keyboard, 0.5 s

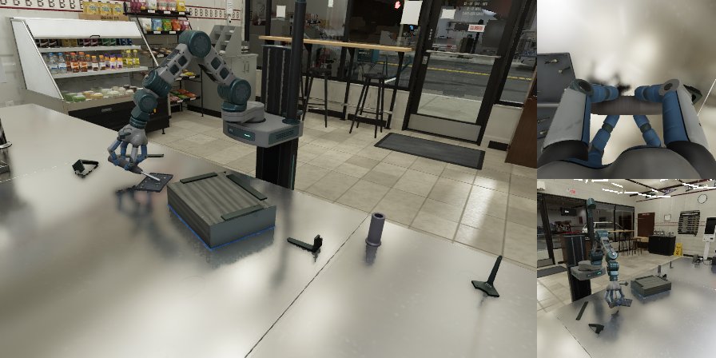R -532 536 1267, -35 93 -11, -56 -12 82, 42, tips 0 -31 155, 31 0 155, 0 30 155, -31 0 155. Base. Camera 1358, 2 41 91, 100 -5 0

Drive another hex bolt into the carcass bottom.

> s14 q5 x15
